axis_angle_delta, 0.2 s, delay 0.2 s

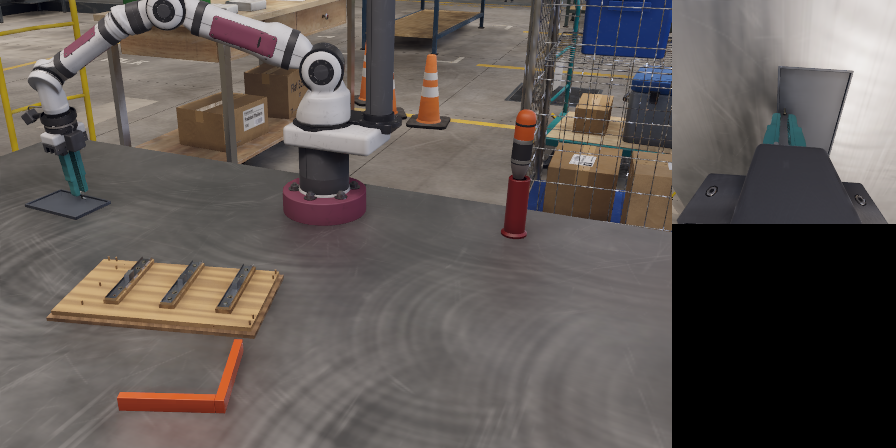R 169 -496 788, -14 -2 -99, 99 -9 -14, 10. Camera 1176 582 1318, -82 -39 -41, -42 91 -1

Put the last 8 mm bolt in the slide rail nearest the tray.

position: -0.1 0.0 -0.7
